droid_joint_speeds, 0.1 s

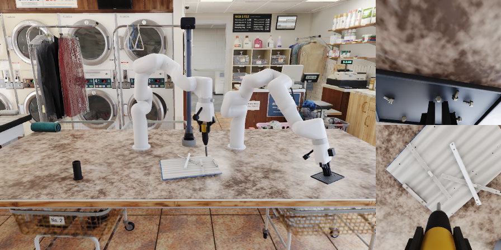R joints 76 7 -21 109 3 64 89, 342 88 223, 0 0 -100, -57 -82 0, 35. L joints -13 35 -27 116 45 16 148, 497 723 32, 25 23 -94, -67 74 1, 8. Camera 1715 -6 627, -96 0 -27, 0 100 0

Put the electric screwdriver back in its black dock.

[0.00, 0.00, 0.00, 0.00, 0.00, 0.00, 0.00, 1.00, 0.00, 0.00, 0.00, 0.00, 0.00, 0.00, 0.00, 0.90]
